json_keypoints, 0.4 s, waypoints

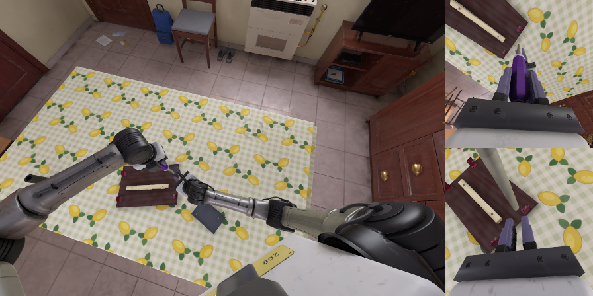R 433 87 107, 71 33 -62, 43 -90 1, 14. L 464 104 309, 2 -1 -100, 2 -100 1, 29. Base. Camera 209 -27 874, 32 -17 -93, -48 -88 0
{"right": {"points": [348.6, 47.1, 181.8, 426.2, 102.1, 106.8, 440.6, 71.8, 107.0]}, "left": {"points": [461.4, 105.5, 428.7, 464.5, 79.5, 309.1, 463.7, 128.2, 308.4]}, "base": [0.0, 0.0, 0.000]}

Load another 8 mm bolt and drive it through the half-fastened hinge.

{"right": {"points": [330.6, 27.1, 190.3, 384.1, 86.2, 99.0, 404.2, 59.2, 99.5]}, "left": {"points": [496.2, 113.1, 380.3, 498.1, 102.0, 260.4, 497.8, 122.0, 260.2]}, "base": [0.1, 0.1, 0.000]}
